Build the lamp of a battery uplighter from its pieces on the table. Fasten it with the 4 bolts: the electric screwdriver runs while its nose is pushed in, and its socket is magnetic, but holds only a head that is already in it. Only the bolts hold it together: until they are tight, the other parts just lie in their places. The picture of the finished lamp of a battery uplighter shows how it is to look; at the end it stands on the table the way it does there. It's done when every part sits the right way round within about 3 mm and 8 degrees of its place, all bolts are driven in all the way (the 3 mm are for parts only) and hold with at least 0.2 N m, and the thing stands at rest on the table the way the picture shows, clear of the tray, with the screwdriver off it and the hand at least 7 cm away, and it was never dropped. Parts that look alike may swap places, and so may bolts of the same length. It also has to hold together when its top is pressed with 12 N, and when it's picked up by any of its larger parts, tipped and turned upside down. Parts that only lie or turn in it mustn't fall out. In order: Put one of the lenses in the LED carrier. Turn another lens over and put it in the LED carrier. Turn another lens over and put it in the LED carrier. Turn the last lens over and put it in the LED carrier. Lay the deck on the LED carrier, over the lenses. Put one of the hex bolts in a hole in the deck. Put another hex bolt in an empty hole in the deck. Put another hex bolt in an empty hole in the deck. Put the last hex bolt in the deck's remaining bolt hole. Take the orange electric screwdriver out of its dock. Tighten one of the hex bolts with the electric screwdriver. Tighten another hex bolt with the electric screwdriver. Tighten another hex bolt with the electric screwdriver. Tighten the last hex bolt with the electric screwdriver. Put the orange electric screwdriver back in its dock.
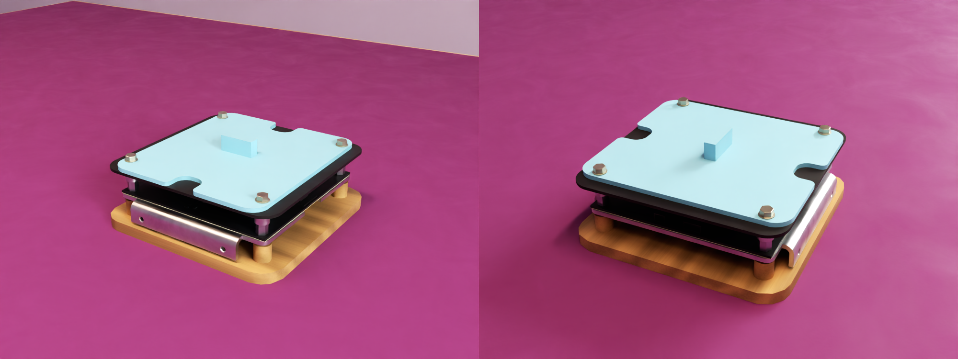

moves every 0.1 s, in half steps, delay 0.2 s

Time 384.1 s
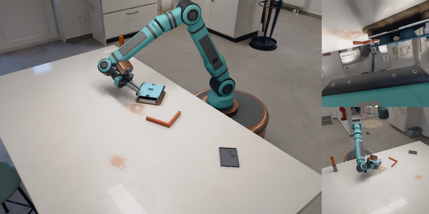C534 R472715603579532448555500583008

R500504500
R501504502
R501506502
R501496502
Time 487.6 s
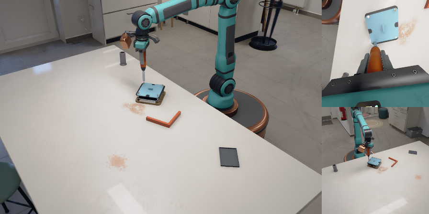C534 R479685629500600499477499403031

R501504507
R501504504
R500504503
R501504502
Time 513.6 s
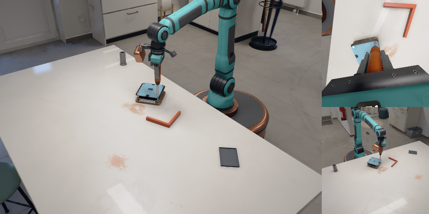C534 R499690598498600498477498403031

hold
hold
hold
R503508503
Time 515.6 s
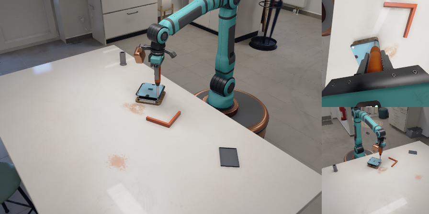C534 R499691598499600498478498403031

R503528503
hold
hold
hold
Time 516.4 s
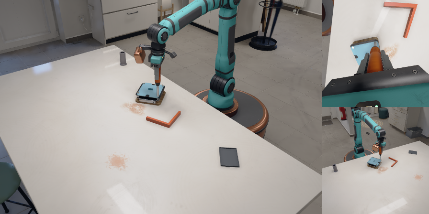C534 R499691598498600498478497403031

R503492503
hold
hold
hold
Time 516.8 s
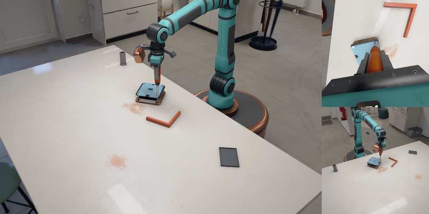C534 R499690598499600498477498403031

hold
hold
hold
hold
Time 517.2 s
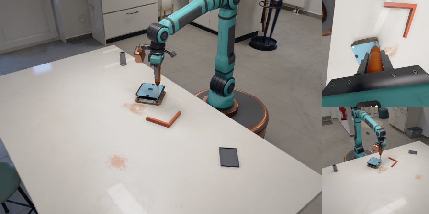C534 R499690598499600498477498403031

hold
hold
hold
hold
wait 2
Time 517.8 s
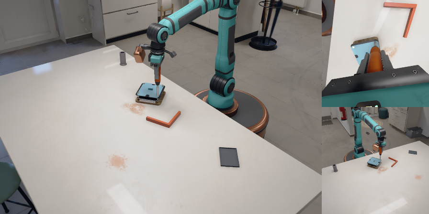C534 R499690598499600498477498403031

hold
hold
hold
hold
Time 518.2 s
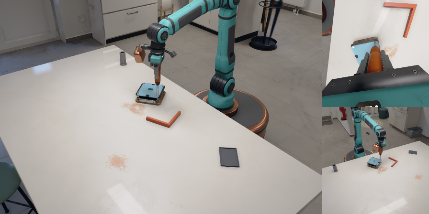C534 R499690598499600498477498403031

hold
hold
hold
hold
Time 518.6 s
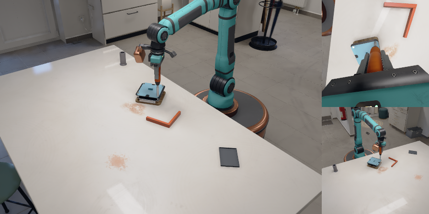C534 R499690598499600498477498403031

hold
hold
hold
hold
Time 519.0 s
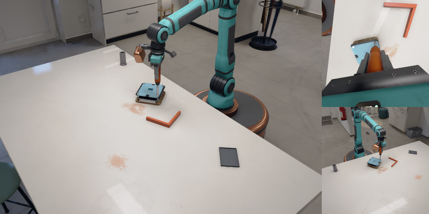C534 R499690598499600498477498403031

hold
hold
hold
hold
hold
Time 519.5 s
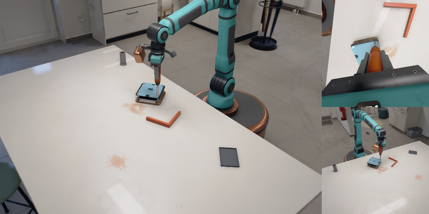C534 R499690598499600498477498403031

hold
hold
hold
hold
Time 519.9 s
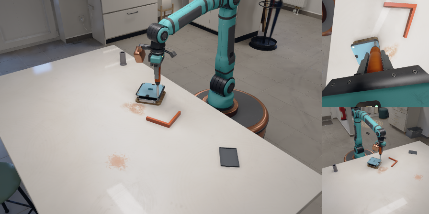C534 R499690598499600498477498403031

hold
hold
R500500506499500498500
R493502511493500495500
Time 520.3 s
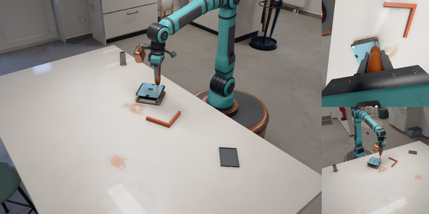C534 R499690598499600498477498403031

R489502518487500490500
R487502522485500489500
R488502520484500490500
R488502520485500492500
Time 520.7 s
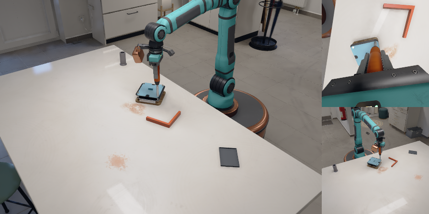C534 R497690600505599490477491403031

R488504520485500492500
R488504520484500490500
R490504522484500490500
R490504522482500492500
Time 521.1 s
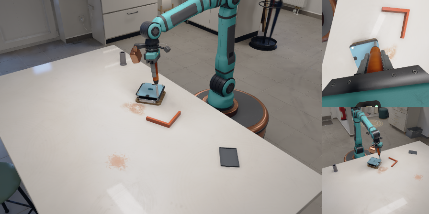C534 R495691603511597481476484404031

R490506522482502492500
R490506519485500492500
R490506519485500492500
R490508519485500492500
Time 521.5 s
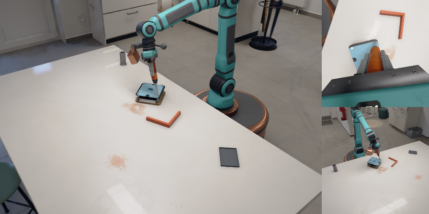C534 R493691606517593469475474407031

R488508520485500492500
R488508520485502492500
R490508519488500495500
R493502514493500498500
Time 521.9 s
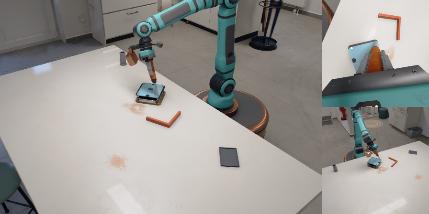C534 R491693610525587458472465411031

R497494508
R500488503
R501482502501502502500
R503478500504500502500
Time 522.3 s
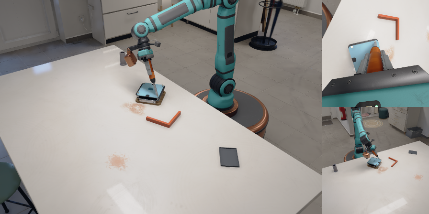C534 R490693611525586456472463411031

R502474496508500503500
R498466491515500508500
R491460489520500514500
R478456490526500518500
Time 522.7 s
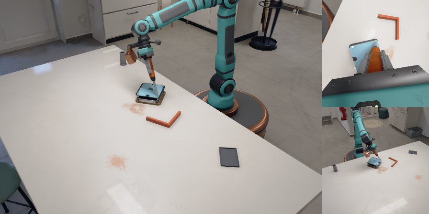C534 R490689610523589461473467410031

R467460492528500518500
R454468492531500518500
R448480495531500518500
R446488496530500519500
